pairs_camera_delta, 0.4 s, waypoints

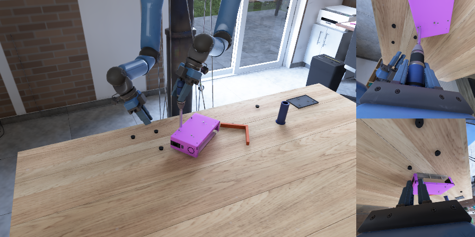R -127 6 1144, 49 76 43, 14 -56 82, 16. L 1 -90 1083, -42 87 26, 54 47 -69, 38. Base. Camera 1547, 0 -83 -56

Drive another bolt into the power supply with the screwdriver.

R: position x=+1 y=+0 z=+0 | L: position x=-5 y=+5 z=+8 rotation rx=+0.0 ry=+0.0 rz=+0.1 grip=-38 | base forward=+0 left=+0 turn_left=+0.0
